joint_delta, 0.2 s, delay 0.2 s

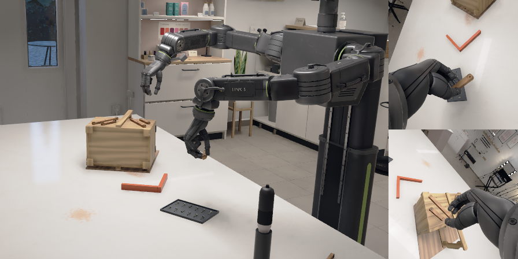R joints 110 81 -111 107 80 -52 20, 517 -379 272, 0 0 -100, 98 17 0, 17, tips 12 25 105, 20 53 105, 5 54 105, -8 34 56, -18 33 50. L joints 84 23 -95 81 82 -71 25, 537 46 164, -37 22 -90, -73 53 43, 8, tips 12 -27 105, 19 -48 105, 5 -48 105, -8 -36 47, -18 -35 43. Torso joints 744. Base. Camera 1262 1288 622, -47 -84 -26, -88 48 4

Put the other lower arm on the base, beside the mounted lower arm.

R501500498500500501500499t500499500i500499500m500500500r500500500l500500500 L565396441463419521774492t502487497i499507498m500506498r500500500l500500500 B500500500
